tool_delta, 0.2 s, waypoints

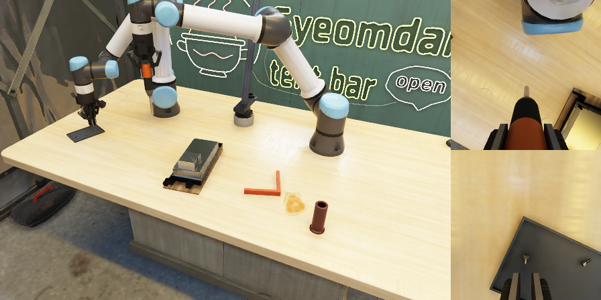R -632 758 1441, -1 100 0, -37 0 -93, 11. L -313 471 1315, -1 100 1, 99 1 12, 35. Camera 811, 0 54 84, 100 0 0

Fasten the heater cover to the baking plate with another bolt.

R502499513499500505501 L500500499500500500490
